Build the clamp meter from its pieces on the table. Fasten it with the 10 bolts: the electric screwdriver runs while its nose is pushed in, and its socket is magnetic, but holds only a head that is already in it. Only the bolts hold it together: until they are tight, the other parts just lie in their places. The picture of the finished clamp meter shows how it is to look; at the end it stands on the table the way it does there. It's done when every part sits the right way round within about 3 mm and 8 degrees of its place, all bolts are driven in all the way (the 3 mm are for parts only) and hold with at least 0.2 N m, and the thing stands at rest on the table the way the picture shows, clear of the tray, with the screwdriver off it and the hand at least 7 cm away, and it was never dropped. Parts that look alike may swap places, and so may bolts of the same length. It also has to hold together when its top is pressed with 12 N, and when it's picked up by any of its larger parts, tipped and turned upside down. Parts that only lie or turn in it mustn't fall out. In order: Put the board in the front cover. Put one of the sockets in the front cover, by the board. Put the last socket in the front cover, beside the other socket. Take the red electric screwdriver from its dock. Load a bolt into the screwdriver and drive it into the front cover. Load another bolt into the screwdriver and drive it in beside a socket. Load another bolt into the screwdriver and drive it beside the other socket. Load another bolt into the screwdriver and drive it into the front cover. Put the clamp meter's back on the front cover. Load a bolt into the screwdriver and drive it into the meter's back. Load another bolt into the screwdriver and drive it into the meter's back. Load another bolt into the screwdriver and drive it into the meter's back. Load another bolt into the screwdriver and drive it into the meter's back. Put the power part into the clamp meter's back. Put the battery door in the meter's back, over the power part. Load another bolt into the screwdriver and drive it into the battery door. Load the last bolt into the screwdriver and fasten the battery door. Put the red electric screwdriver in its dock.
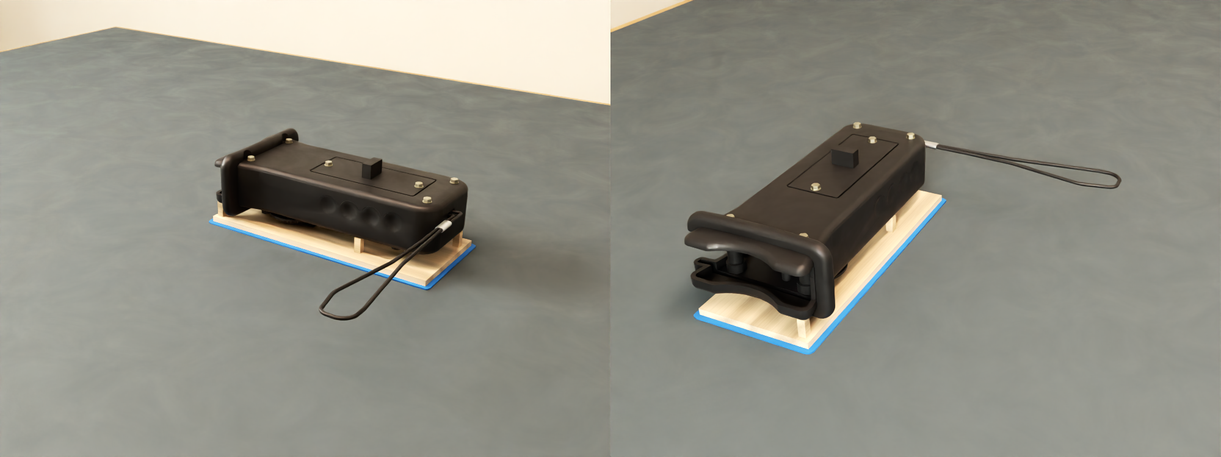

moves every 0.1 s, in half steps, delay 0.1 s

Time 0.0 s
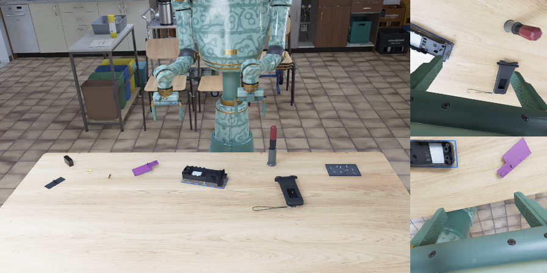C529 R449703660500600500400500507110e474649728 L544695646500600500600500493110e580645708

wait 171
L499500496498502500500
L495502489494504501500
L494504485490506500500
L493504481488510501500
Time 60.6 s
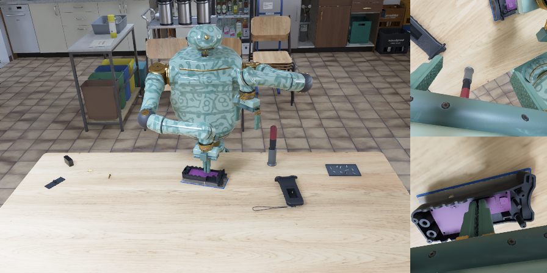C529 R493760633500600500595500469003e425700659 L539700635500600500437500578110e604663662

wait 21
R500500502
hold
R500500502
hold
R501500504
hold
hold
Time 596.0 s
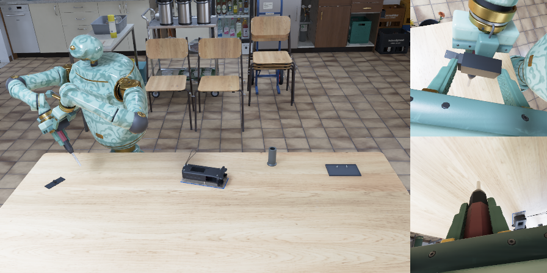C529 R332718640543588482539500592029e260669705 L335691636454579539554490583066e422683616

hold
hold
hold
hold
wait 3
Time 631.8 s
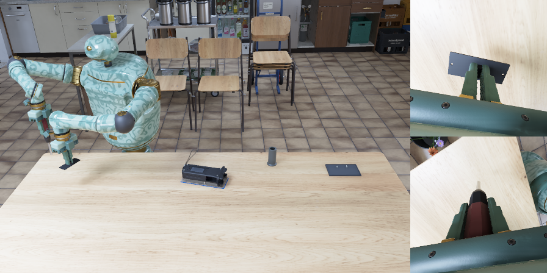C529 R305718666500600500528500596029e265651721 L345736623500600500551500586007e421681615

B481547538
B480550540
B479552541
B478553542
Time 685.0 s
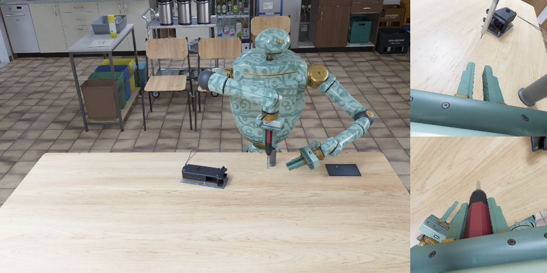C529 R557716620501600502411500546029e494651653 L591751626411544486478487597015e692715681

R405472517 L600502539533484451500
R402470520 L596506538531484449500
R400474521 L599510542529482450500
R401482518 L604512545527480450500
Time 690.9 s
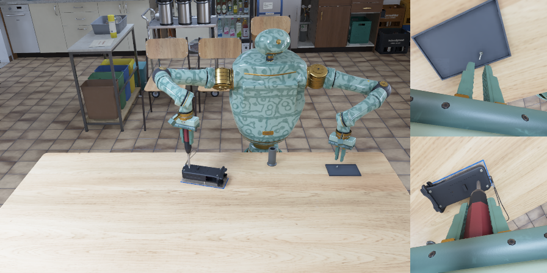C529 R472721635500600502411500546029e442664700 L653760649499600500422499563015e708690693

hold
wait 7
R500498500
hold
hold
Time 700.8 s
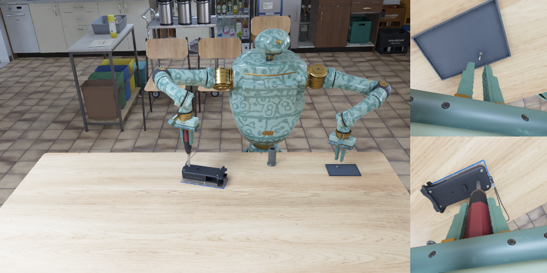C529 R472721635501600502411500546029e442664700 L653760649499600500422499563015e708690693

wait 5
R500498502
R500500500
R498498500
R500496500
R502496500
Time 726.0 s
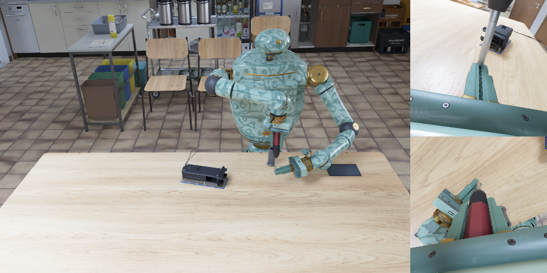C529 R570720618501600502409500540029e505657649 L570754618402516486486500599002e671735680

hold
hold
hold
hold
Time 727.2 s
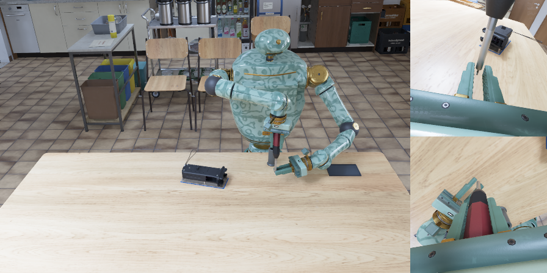C529 R570721618501600502409500541029e505658649 L570753618402516486486500599015e671735680

L505500503
R497494503 L516498504500500498500
R491492504 L528494505500500492500
R475486506 L535490508503500481500
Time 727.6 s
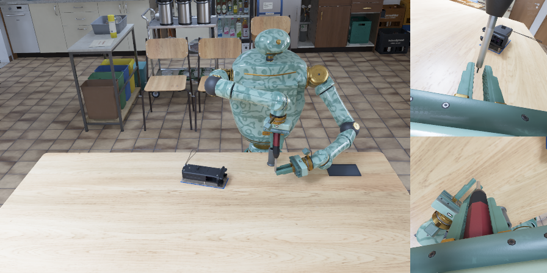C529 R570720618501600502409500541029e505658649 L571753619402517486486500599015e673735680

R450478508 L535490508506500468500
R426472510 L537492507506502457500
R410470512 L539494507506502451500
R401470514 L541494506508500449500
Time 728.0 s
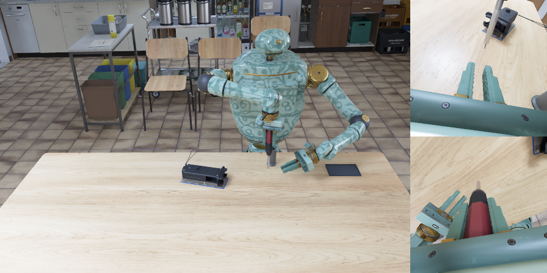C529 R557716620501600502409500541029e490654654 L580752620411543487486501599015e685717673

R397472515 L543494506509500446500
R393474516 L545494507509500446500
R392480514 L544494510509500446500
R394482512 L546496509509500446500
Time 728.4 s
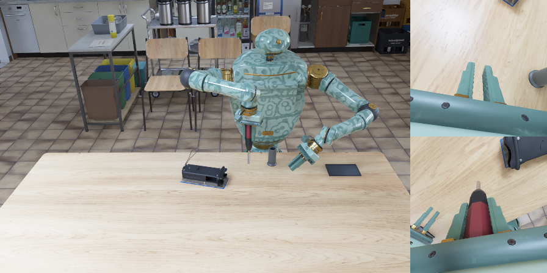C529 R534711623501600502409501540029e471652664 L590750621434575490486501599015e686702665

R394484514 L546498509509500446500
R394488514 L546496509509502446500
R396498511 L544496512510502448500
R401508510 L544496510508500451500
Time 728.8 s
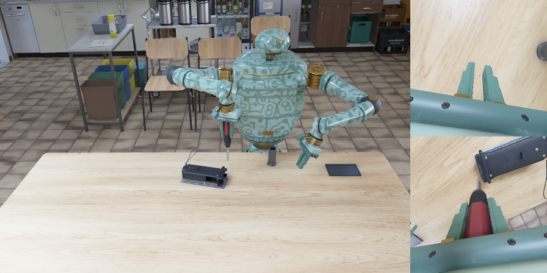C529 R511709626501600502409501541029e457653677 L601750623469595495486500599015e681690657

R414514511 L539496507507500455500
R433520510 L528496505506502466500
R454526507 L518496506505502480500
R476526504 L509498504504500491500
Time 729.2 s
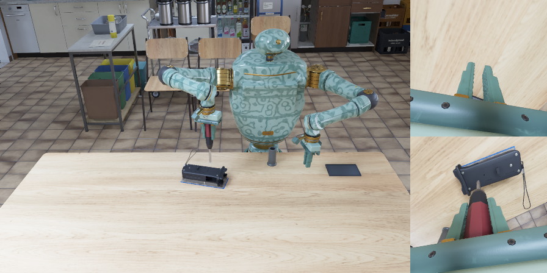C529 R494713628501600502409501541029e450658686 L608749624497600499486501599015e675682653

R492518500 L503500503501500496500
R498510500
hold
hold
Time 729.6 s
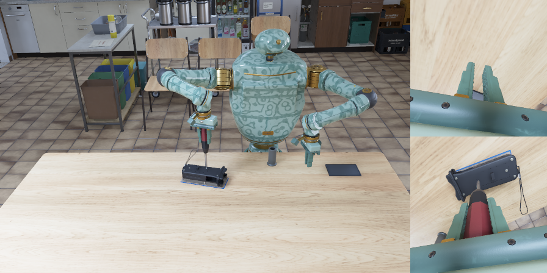C529 R492717628501600502409500541029e449659686 L609749624500600500486500599015e674682652

hold
hold
hold
hold
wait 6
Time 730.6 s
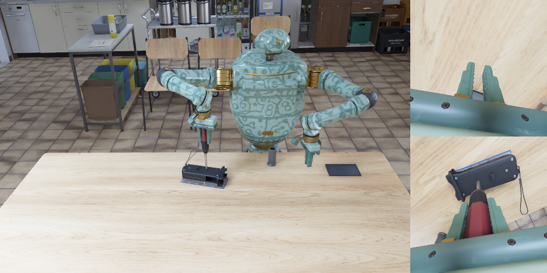C529 R492717628501600502409500541029e449659686 L609749624500600500486500599015e674682652

hold
hold
hold
hold
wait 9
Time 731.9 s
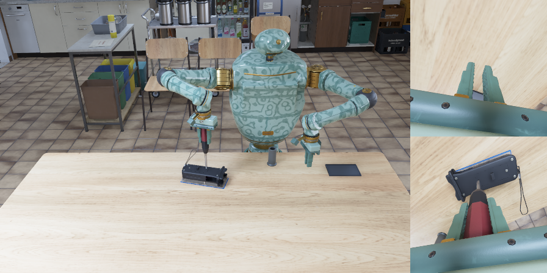C529 R492717628501600502409500541029e449659686 L609749624500600500486500599015e674682652

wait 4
R500500502
R500504502
R501506504
R501506504
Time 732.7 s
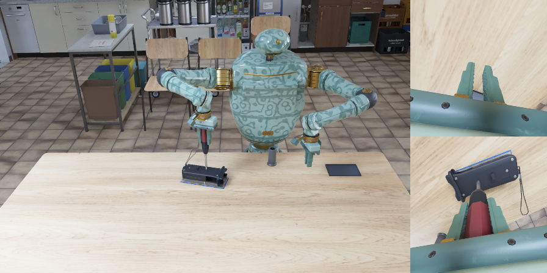C529 R492718628501600502409500541029e449660686 L609749624500600500486500599015e674682652

R500506502
R500504502
R500502502
R500502502
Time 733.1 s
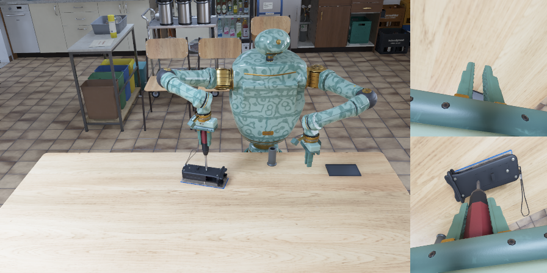C529 R492720629501600502409500541029e449660686 L609749624500600500486500599015e674682652

R500504502
R500506500
R500506500
R500504502
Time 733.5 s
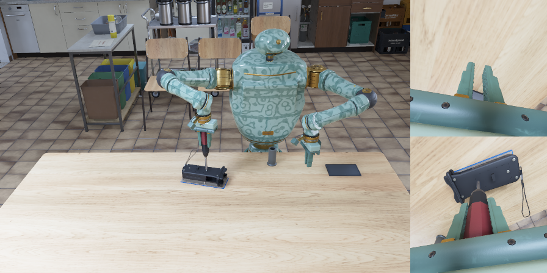C529 R492722628501600502409500541029e449661685 L609749624500600500486500599015e674682652

hold
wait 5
R500500502
R500502502
R500504500
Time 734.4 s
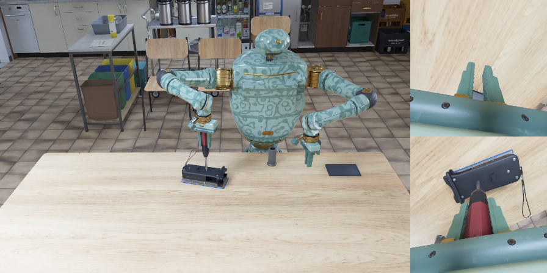C529 R492722629501600502409500541029e448661686 L609749624500600500486500599015e674682652

hold
hold
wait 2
R500504502
R500506502
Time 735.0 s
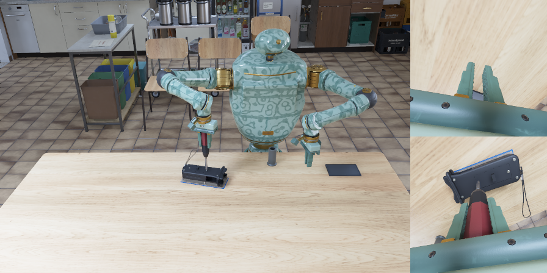C529 R492722629501600502409500541029e449661685 L609749624500600500486500599015e674682652

hold
R498506500
hold
R500506500
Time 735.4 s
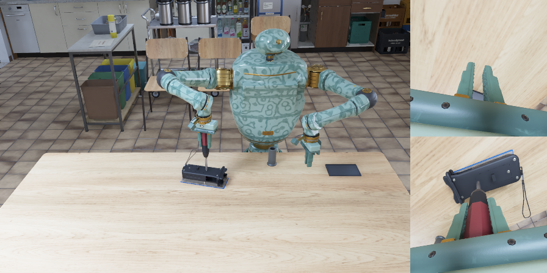C529 R492723629501600502409500541029e448662685 L609749624500600500486500599015e674682652

R500506502
R500506502
hold
R500508500
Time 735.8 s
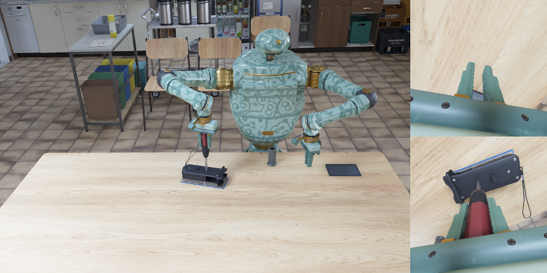C529 R492723629501600502409500541029e448662685 L609749624500600500486500599015e674682652

hold
hold
hold
hold
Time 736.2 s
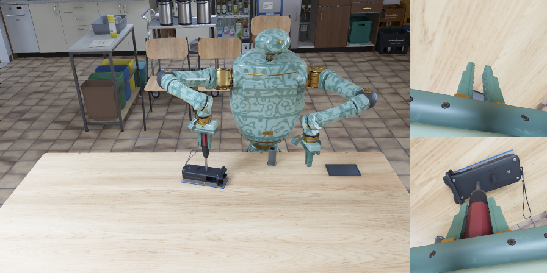C529 R492723629501600502409500541029e449662685 L609749624500600500486500599015e674682652

hold
R498508500
hold
hold
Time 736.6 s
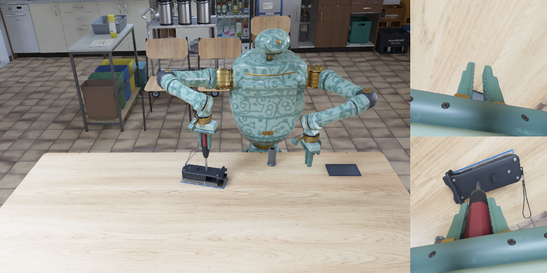C529 R492724629501600502409500541029e448662685 L609749624500600500486500599015e674682652

hold
R500506502
hold
hold
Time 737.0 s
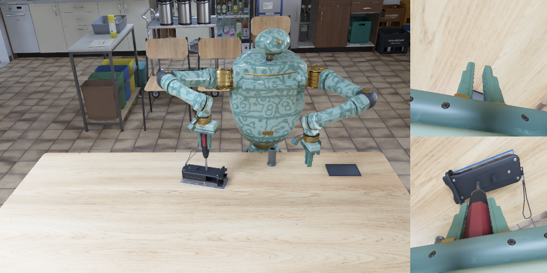C529 R492724629501600502409500541029e448662685 L609749624500600500486500599015e674682652

R500508500
hold
hold
hold
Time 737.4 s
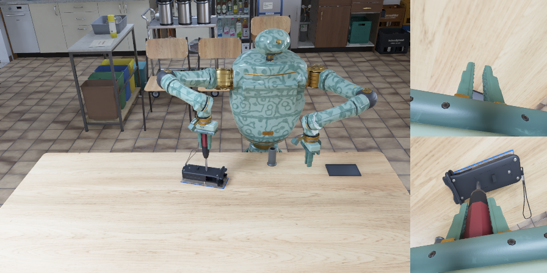C529 R492724629501600502409500541029e449662685 L609749624500600500486500599015e674682652

hold
R498508500
hold
hold
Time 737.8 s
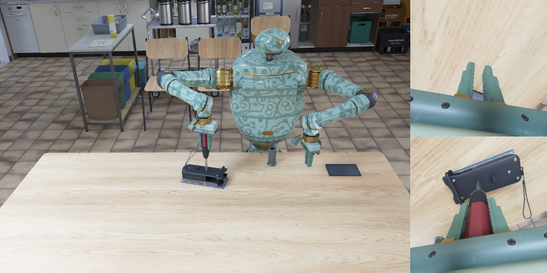C529 R492724629501600502409500541029e448662685 L609749624500600500486500599015e674682652

hold
hold
R500508502
hold
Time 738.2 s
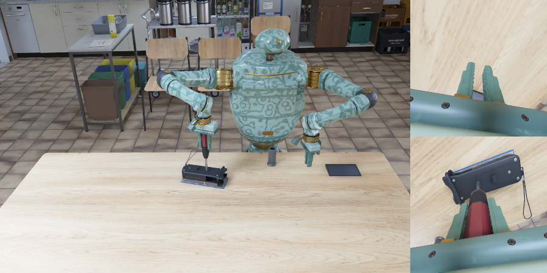C529 R492724629501600502409500541029e448662685 L609749624500600500486500599015e674682652

hold
hold
hold
hold
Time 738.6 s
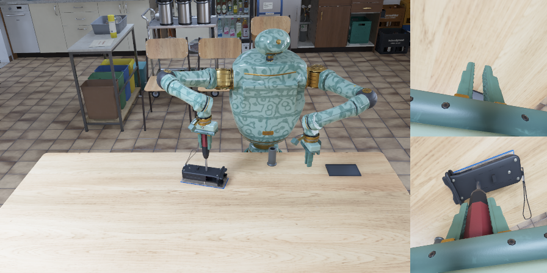C529 R492724629501600502408500540029e448662685 L609749624500600500486500599015e674682652

R498508500
hold
hold
hold
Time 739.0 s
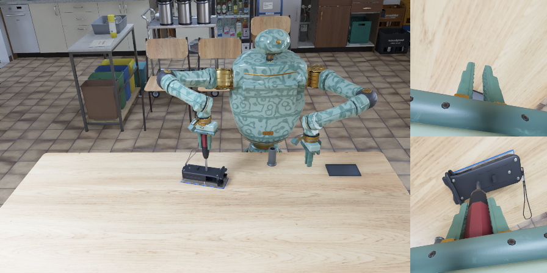C529 R492724629501600502409500541029e448662685 L609749624500600500486500599015e674682652

hold
hold
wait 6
R500504502500498500500
R500502502500494500500
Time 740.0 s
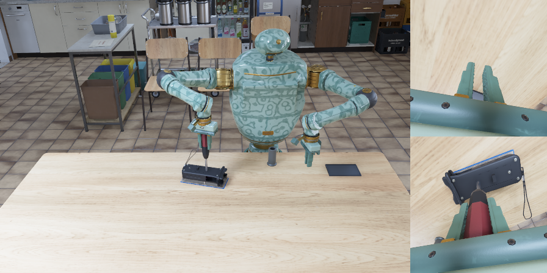C529 R492724629501600502408500540029e448662685 L609749624500600500486500599015e674682652

R500498500500492500500
R500494500500492500500
R500492500
R500488500
